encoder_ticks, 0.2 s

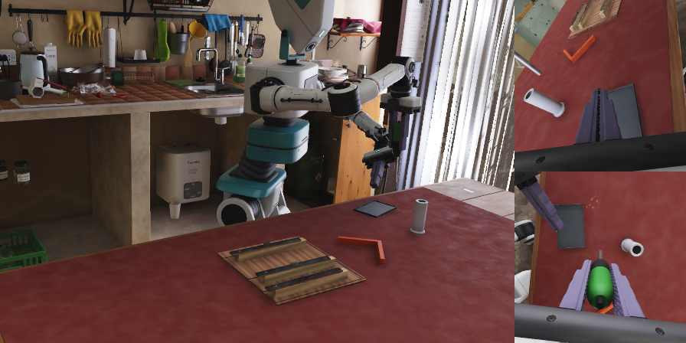R joints 97 29 -77 94 -84 102 11, 475 -103 273, 6 5 -100, 82 -57 2, 30. L joints 50 50 -73 105 -64 41 -97, 406 14 94, 0 -87 -49, -85 26 -45, 2. Torso joints 342. Base. Camera 569 -1942 702, -28 91 -29, 95 31 5
3155,2377,1170,3118,1089,3207,2171,30,2613,2617,1214,3241,1317,2511,940,2,342,0,0,2048

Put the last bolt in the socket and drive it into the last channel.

3183,2314,1158,3105,1118,3203,2155,20,2571,2625,1246,3221,1401,2516,933,0,341,0,0,2048
